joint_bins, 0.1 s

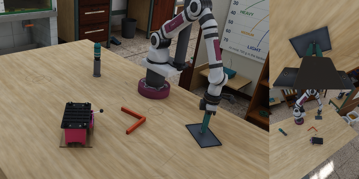R joints -76 41 109 -9 35 118, 92 375 28, 0 0 -100, -78 -63 0, 10. Camera 973 785 699, -63 -60 -49, -72 68 9

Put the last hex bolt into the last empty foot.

128 129 128 128 127 128 32
